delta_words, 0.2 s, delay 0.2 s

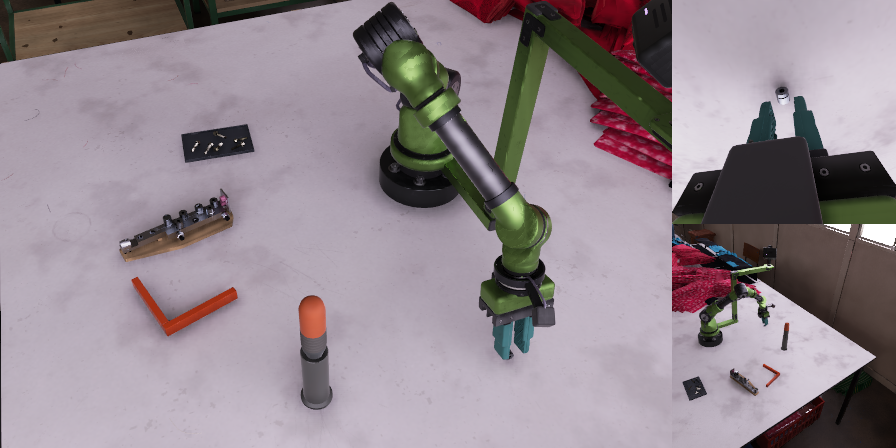R 263 822 570, 7 98 -20, 94 0 33, 24. Camera 858, -1 70 71, 100 1 0

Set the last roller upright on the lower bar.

R down 19
